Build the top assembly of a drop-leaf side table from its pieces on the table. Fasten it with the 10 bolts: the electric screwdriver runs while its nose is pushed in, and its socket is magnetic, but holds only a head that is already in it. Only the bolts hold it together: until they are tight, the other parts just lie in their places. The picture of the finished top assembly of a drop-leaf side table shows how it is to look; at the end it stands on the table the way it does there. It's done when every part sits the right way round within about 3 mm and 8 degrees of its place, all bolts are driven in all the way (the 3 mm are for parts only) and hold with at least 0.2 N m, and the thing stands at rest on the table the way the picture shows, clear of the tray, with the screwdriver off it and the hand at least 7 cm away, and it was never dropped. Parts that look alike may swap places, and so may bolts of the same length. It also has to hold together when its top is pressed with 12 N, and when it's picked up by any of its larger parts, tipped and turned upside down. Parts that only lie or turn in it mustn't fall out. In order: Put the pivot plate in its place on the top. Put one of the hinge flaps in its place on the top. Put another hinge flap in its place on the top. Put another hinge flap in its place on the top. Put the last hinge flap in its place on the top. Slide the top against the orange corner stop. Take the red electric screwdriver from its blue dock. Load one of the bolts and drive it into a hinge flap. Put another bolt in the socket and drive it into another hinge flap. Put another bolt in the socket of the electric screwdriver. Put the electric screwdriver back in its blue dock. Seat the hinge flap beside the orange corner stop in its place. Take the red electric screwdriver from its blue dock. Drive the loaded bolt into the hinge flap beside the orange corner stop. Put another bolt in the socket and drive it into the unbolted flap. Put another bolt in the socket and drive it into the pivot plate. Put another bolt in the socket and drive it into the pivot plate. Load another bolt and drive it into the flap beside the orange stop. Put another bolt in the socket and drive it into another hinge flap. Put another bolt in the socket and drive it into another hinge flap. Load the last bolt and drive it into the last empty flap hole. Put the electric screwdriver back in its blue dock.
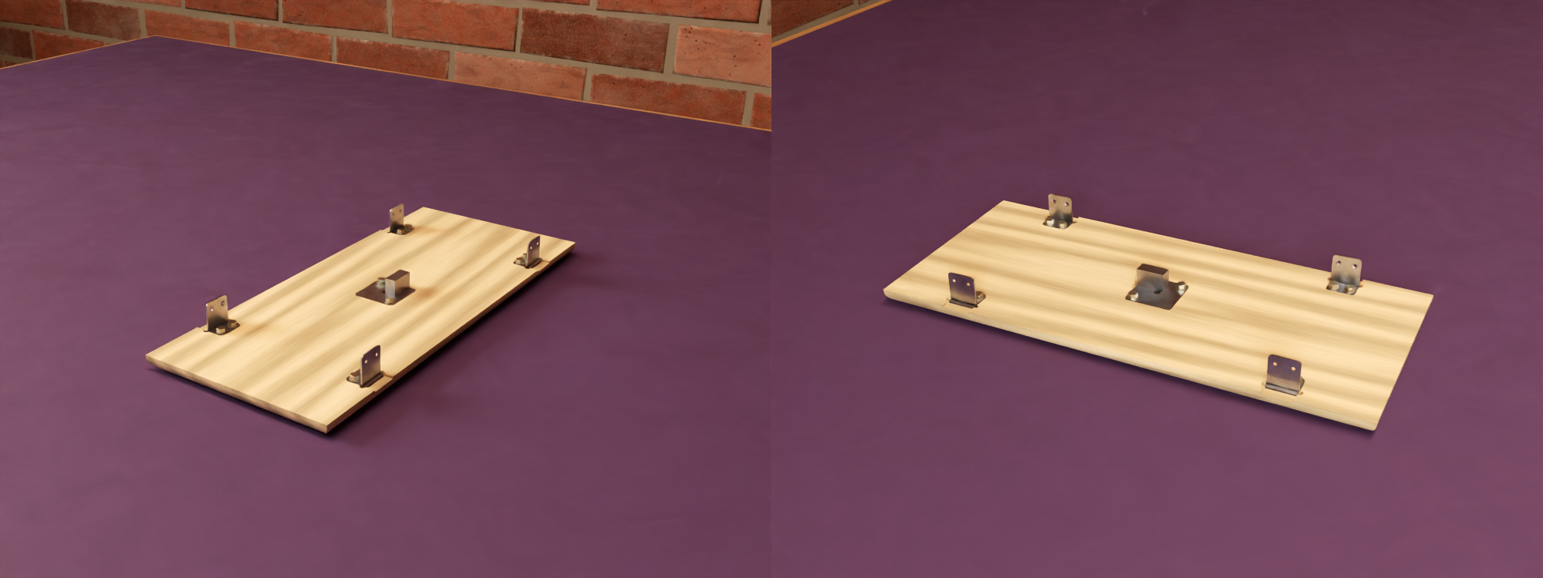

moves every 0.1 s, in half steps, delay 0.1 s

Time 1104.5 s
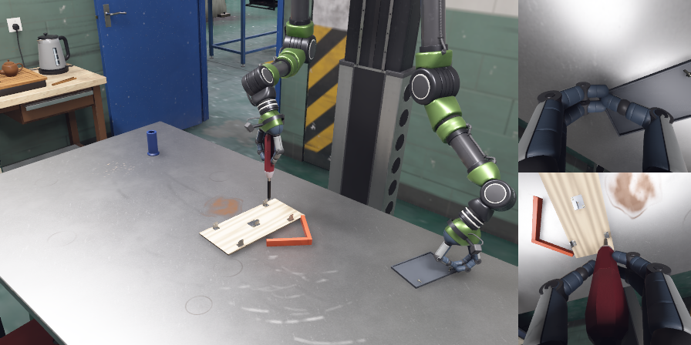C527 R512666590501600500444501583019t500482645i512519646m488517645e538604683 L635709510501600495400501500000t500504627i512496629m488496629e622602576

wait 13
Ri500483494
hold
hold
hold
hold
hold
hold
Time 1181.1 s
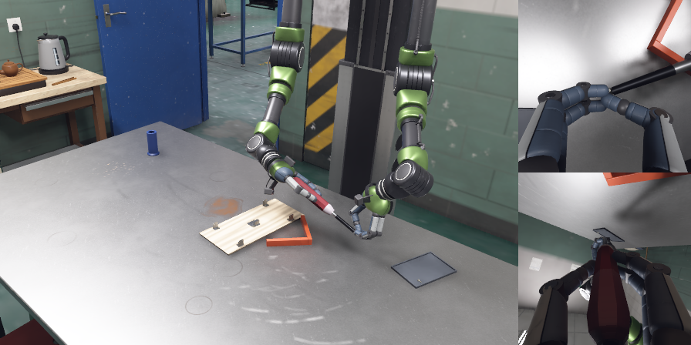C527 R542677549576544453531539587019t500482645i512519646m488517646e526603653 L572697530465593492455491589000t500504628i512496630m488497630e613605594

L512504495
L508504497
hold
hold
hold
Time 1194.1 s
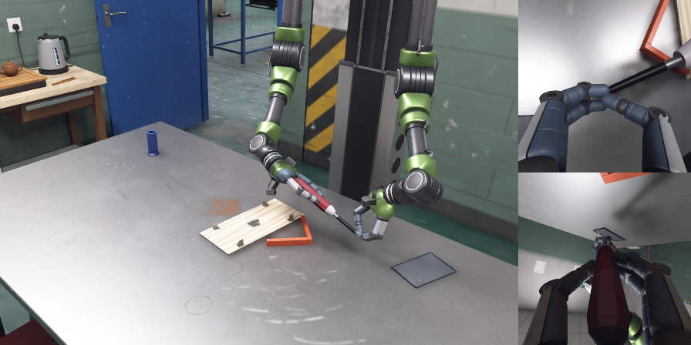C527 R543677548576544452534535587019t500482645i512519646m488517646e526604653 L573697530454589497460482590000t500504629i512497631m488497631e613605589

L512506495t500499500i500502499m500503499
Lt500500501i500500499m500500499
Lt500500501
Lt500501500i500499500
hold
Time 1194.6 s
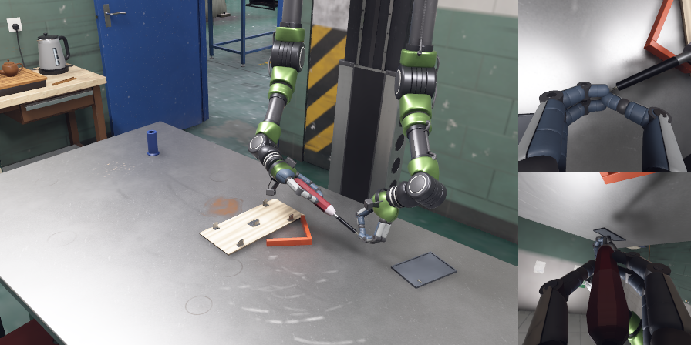C527 R543678548576544452534535587019t500482645i512519646m488517646e526603653 L575698529454589497460482590000t500505630i512497630m488496631e613605587

Lt500500499
Lm500501499
hold
Li500501500
hold
Rt500519492
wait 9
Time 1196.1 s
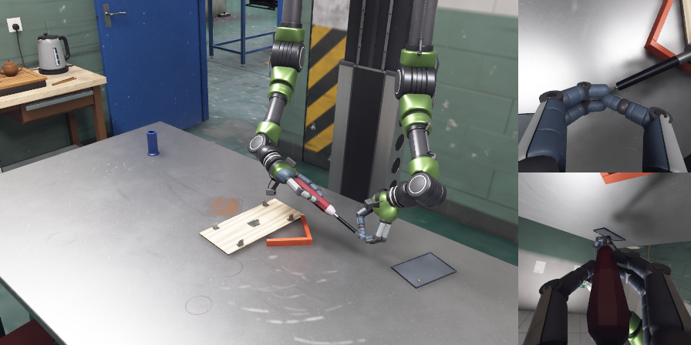C527 R543678548576544452534535587019t500482645i512519646m488517646e526603653 L575698529454589497460482590000t500505629i512497630m488496631e613605587

hold
hold
hold
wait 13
L502498501500502500500i500499500
R493494505502500501500 L507500495498508499500t500503501i500497500m500498500
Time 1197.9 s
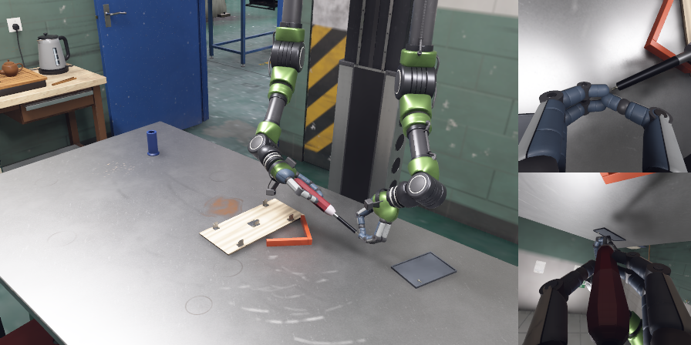C527 R543678548576544452534535587019t500482645i512519646m488517646e526603653 L575698529454589497460482590000t500505629i512497630m488496631e613605587

R485490505502498504500 L516504487495516496500t500504501i500496500m500497500
R469484502502492513500 L526506475491532492500t500509501i500491500m500492500
R453480497503486521500 L535508465488550487500t500505500i500495500m500495500
R435474490506478534500 L545510454483568483500t500504500i500496500m500495500
R419468481508472546500 L550512448480582480500t500501500i500499500m500499500
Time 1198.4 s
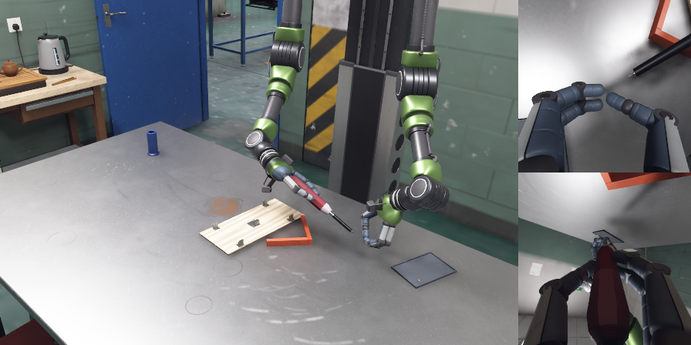C527 R539676548576548456530535589019t500482645i512519646m488517646e526604654 L578699526457590500473487595004t500511630i512490630m488490631e612604581

R404464474512466557500 L555512442477590478500
R393460469514462564500 L558510439477594475500t500499500i500501500
R385460468514460570500 L560510438475596474500t500498499m500501500
R383460468514458573500 L560512438475598474500
R384460467514456573500 L561512441475598474500t500498499m500502499
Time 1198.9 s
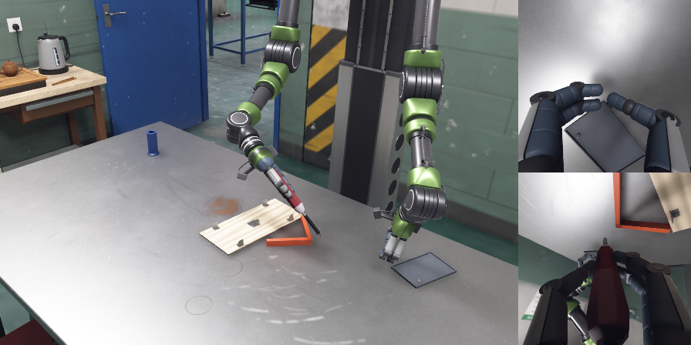C527 R521670543560576476495534594019t500482645i512519646m488517646e521602646 L589702515473596507531502595005t500512629i512490630m488489631e609600565

R388458468514456573500 L558510441475598474500i500501499
R395460469514458570500 L557510446474594475500
R406468472514460564500 L555512447475590476500i500501500
R422480478511468554500 L549514458478578479500i500501500
R439494482509474542500 L540516468483562483500
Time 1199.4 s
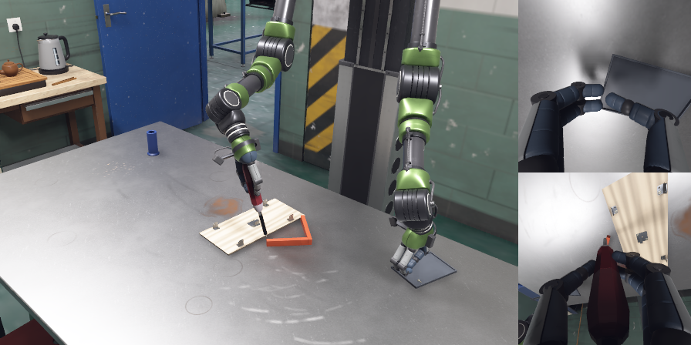C527 R498664537521598496456512589019t500482645i512518646m488517645e515596633 L601705503492600502583505556002t500510629i512491630m488491630e606598561

R461504490506484526500 L525518480488542490500
R478512495 L515518489492526494500
R492510501500496506500 L507512495
R497504500
R500500503499500502500
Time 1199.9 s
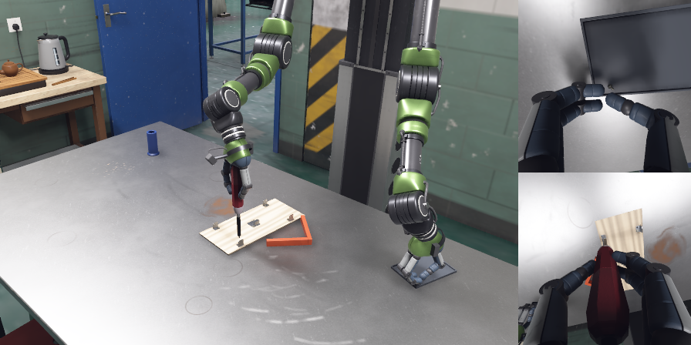C527 R489666535502600502445499583019t500482645i512518646m488517645e513593626 L607709498499600496596502528001t500510629i512491630m488491630e606598561

hold
hold
hold
hold
hold
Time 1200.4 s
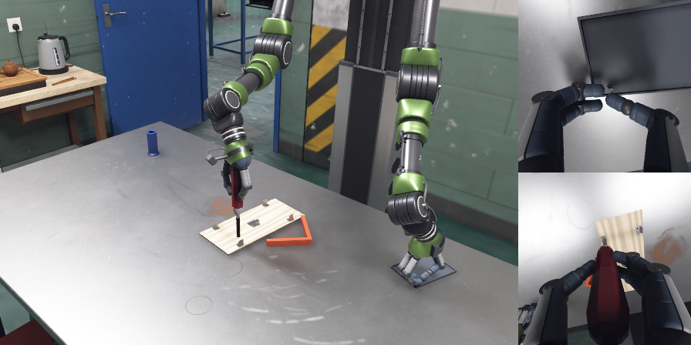C527 R489666535501600502445499583019t500482645i512518646m488517645e513593627 L607709498500600495596502528001t500510629i512491630m488491630e606598560

hold
hold
hold
hold
hold
R500496503
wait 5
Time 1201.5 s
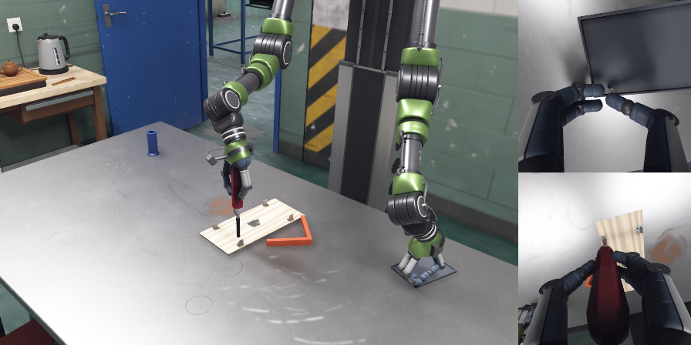C527 R489666535501600502445499583019t500482645i512518646m488517645e513593627 L607709498500600495596502528001t500510629i512491630m488491630e606598560

hold
hold
hold
hold
hold
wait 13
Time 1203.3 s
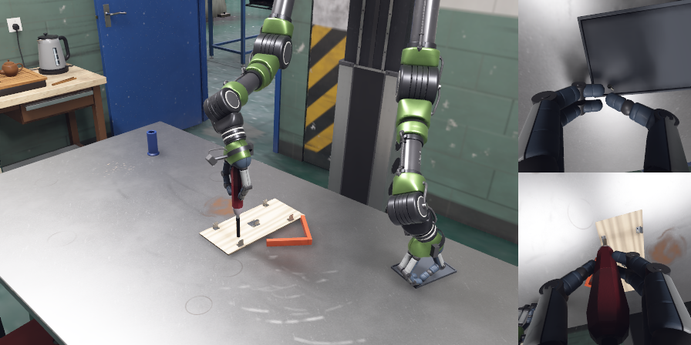C527 R489666535501600502445499583019t500482645i512518646m488517645e513593627 L607709498500600495596502528001t500510629i512491630m488491630e606598560

hold
hold
hold
hold
hold
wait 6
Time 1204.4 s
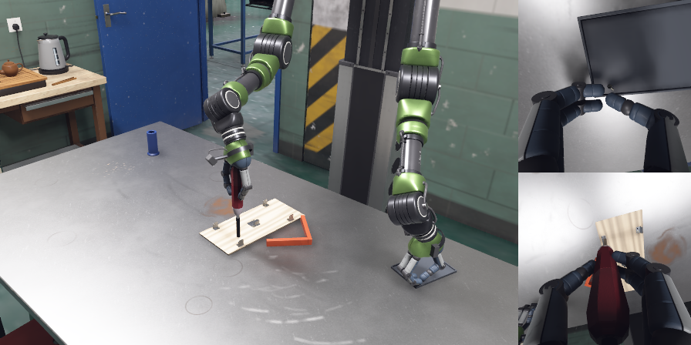C527 R489666535501600502445499583019t500482645i512518646m488517645e513593627 L607709498500600495596502528001t500510629i512491630m488491630e606598560

L500500503
R497498500 L500504503
R497500497 L500508500
R496508499 L500510500
R497514500 L500510500
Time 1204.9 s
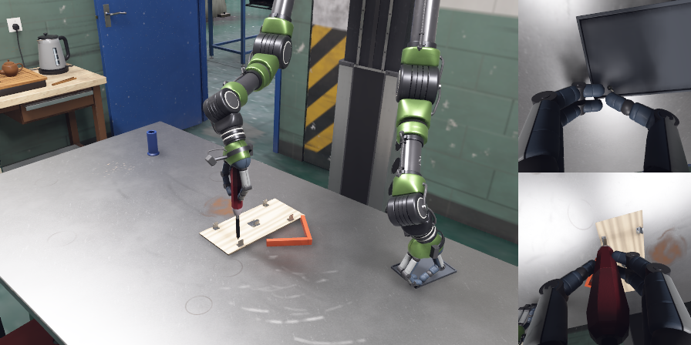C527 R489666534501600502445499583019t500482645i512518646m488517645e512593626 L607711498500600495596502528001t500510629i512491630m488491630e605598559

R500516503 L505506507
R500512503 L508504515
R500508503 L513504519
R500506503 L515502523
L517502523
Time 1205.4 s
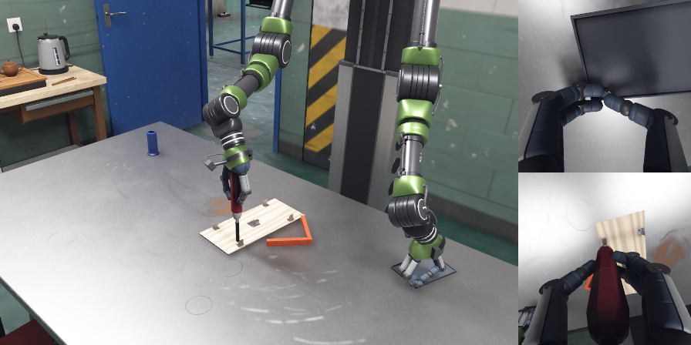C527 R489670534501600502445499583019t500482645i512518646m488517645e512592625 L608711499500600495596502528000t500507627i512491630m488491629e606597559

Ri500483493 L517500523
L517500523m500500501
L517500523
L517500523
L516500521
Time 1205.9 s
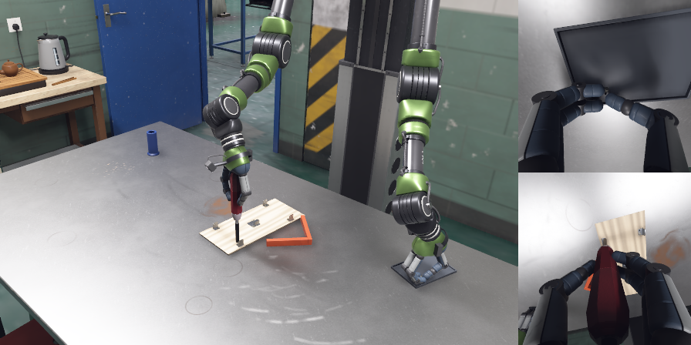C527 R489670534501600502445499583019t500482645i512518646m488517645e512592625 L611712502500600495596502528001t500509628i512491630m488492629e608600564

L516500521
L516500519
L513500516
L510498513
L507492511
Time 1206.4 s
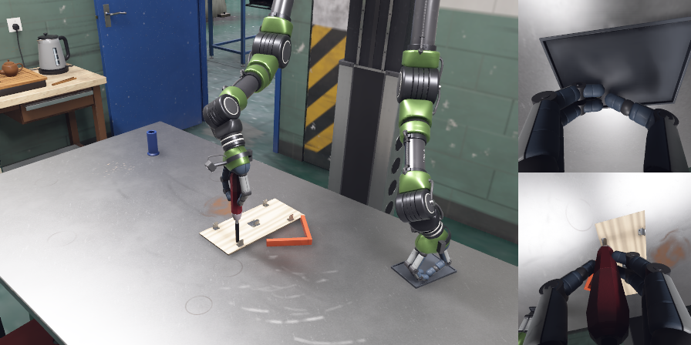C527 R489670534501600502445499583019t500482645i512518646m488517645e512592625 L614712506500600495596502528000t500509628i512491630m488491630e609601569

L502486507
L500482503t500502501i500499501m500498501
L500480503t500504501i500496501m500496501
L502478501t500505501i500495501m500495501
L502478501
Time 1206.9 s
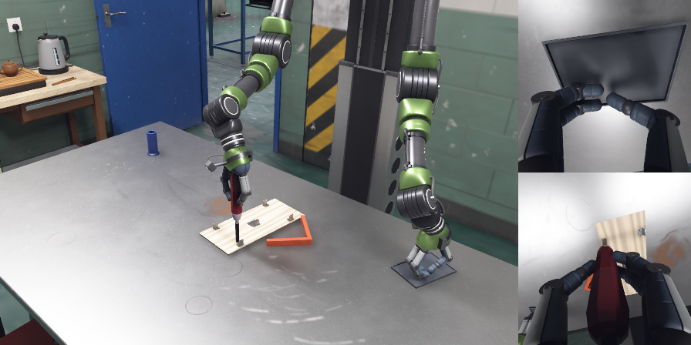C527 R489670534501600502445499583019t500482645i512518646m488517645e512592625 L615710506500600495596502528005t500512629i512489631m488489631e610602572

L500484503
L500490503t500501500
hold
hold
hold
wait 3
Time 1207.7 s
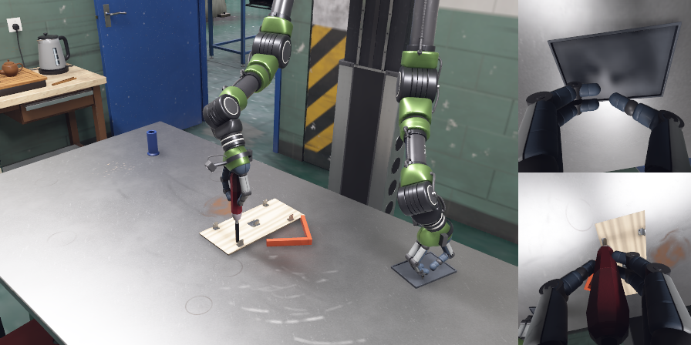C527 R489670534501600502445499583019t500482645i512518646m488517645e512592625 L615707506500600495596502528011t500515629i512486631m488486631e610603575

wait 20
Rm500485494
hold
hold
hold
hold
hold
hold
hold
hold
hold
hold
hold
hold
hold
hold
hold
hold
hold
hold
hold
R502498501
hold
R502500501
R499500502
hold
R499498502
hold
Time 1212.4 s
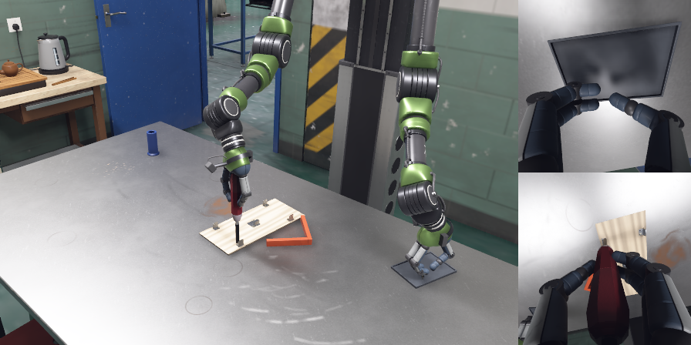C527 R489671534501600502445499583019t500482645i512518646m488517645e512592624 L615707506500600495596502528011t500515629i512486631m488486631e610603575

R503498503
hold
R503498505
R500498506
R498498506
R496496505
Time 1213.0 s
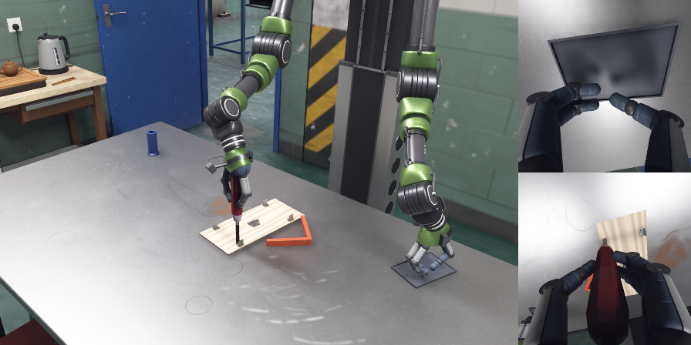C527 R489671534501600502445499583019t500482645i512518646m488517645e512592625 L615707506500600495596502528011t500515629i512486631m488486631e610603575

R496496502
R498496499
R500498497
R504498498
R506498502
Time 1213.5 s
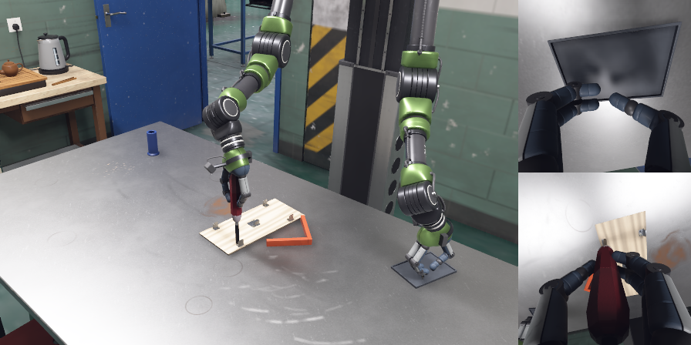C527 R489671534501600502445499583019t500482645i512518646m488517645e511592624 L615707506500600495596502528011t500515629i512486631m488486631e610603575

R506498505
R503498508
R499498507
R496498505
hold
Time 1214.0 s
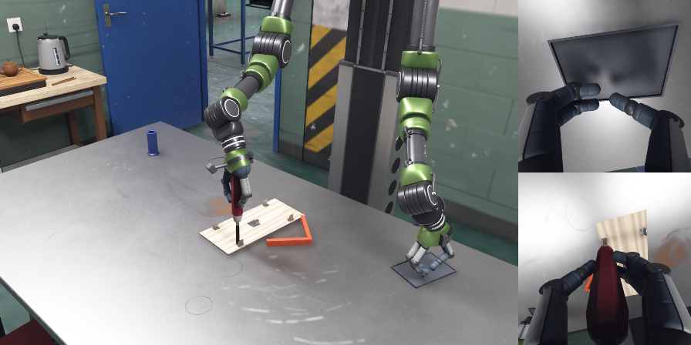C527 R489672534501600502445499583019t500482645i512518646m488517645e512592624 L615707506500600495596502528011t500515629i512486631m488486631e610603575

R499496502
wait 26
R500498503
R500500503
R499504502
R499506502
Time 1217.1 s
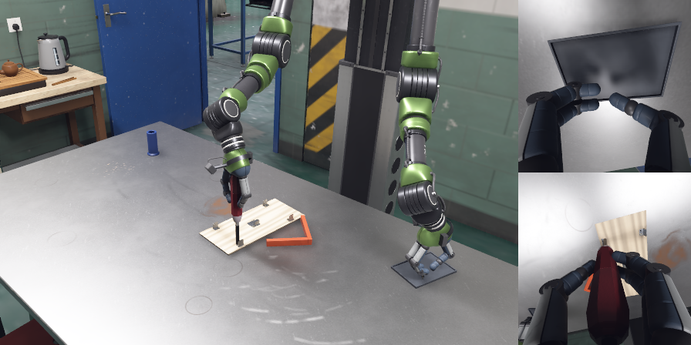C527 R489672534501600502445499583019t500482645i512518646m488517645e512592624 L615707506500600495596502528011t500515629i512486631m488486631e610603575

hold
R500508506
hold
R500508506
hold
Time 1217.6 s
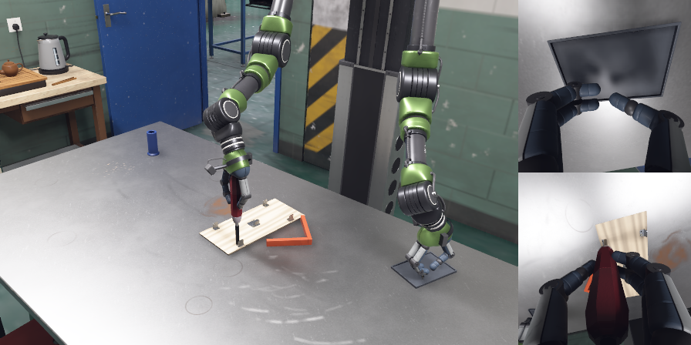C527 R489672534501600502445499583019t500482645i512518646m488517645e511591623 L615707506500600495596502528011t500515629i512486631m488486631e610603574

hold
R502508504
hold
R502510504
hold
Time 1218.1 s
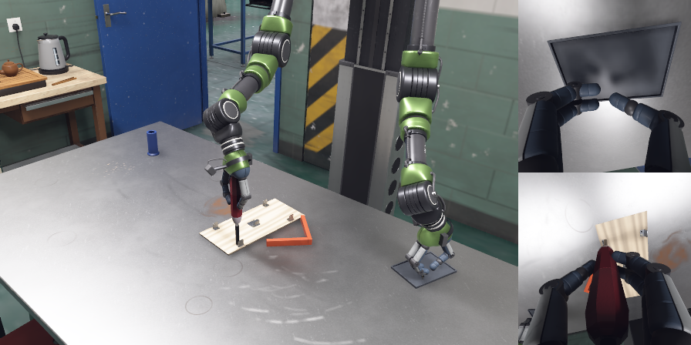C527 R489673534501600502445499583019t500482645i512518646m488517645e511591623 L615707506500600495596502528011t500515629i512486631m488486631e610603574

hold
R500508506
hold
R500510506
hold
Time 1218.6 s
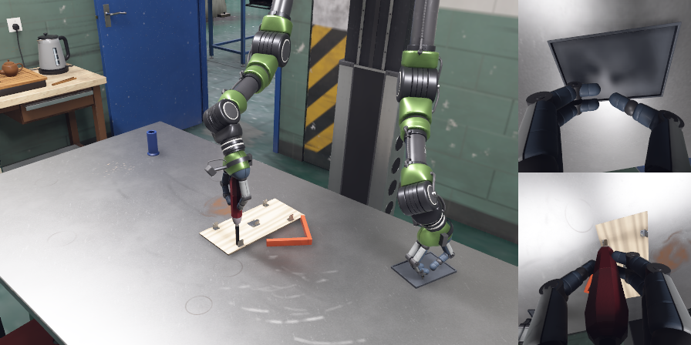C527 R489673534501600502445499583019t500482645i512518646m488517645e511591623 L615707506500600495596502528011t500515629i512486631m488486631e610603574

R500510506
hold
hold
R500510506
hold
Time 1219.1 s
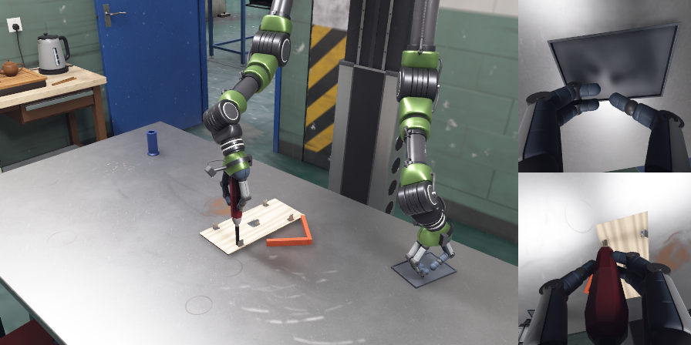C527 R489674533501600502445499583019t500482645i512518646m488517645e511591623 L615707506500600495596502528011t500515629i512486631m488486631e610603574

hold
hold
hold
hold
R502508507
